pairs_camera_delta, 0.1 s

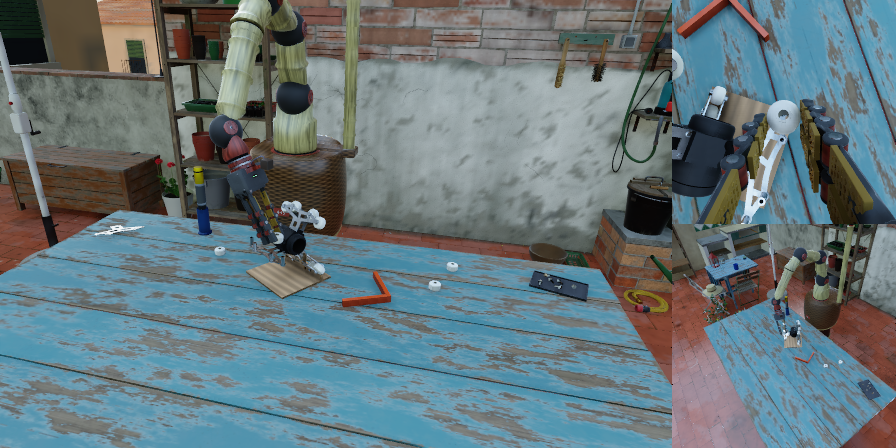R -163 22 1129, 39 90 17, -46 35 -82, 33. Base. Camera 664, 2 -91 -41

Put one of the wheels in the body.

position x=+14 y=+16 z=+4 rotation rx=-3.0 ry=+3.3 rz=-4.5 grip=-4
